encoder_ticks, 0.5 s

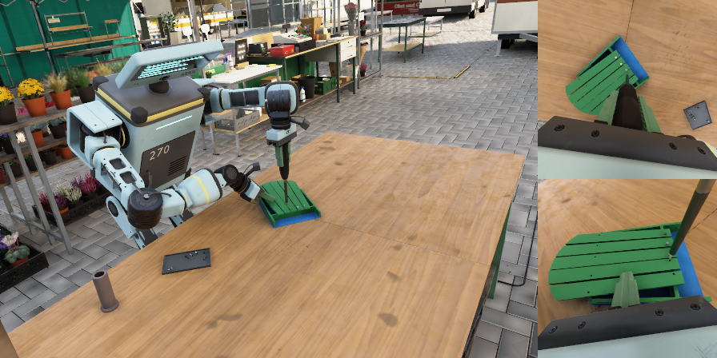R joints 89 17 -88 103 -146 47 36, 479 124 812, 38 66 -65, 87 -49 1, 0. L joints 121 24 -82 83 -88 99 60, 562 111 981, -1 0 -100, 0 -100 0, 33. Torso joints 388. Base. Camera 1285 -902 1484, -56 72 -41, 81 58 -9
3056,2237,1051,3224,384,2583,2462,0,3425,2316,1116,2992,1042,3180,2730,33,388,0,0,2048

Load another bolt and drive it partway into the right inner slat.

3047,2237,1049,3216,376,2574,2458,0,3423,2316,1117,2993,1041,3178,2731,0,388,0,0,2048
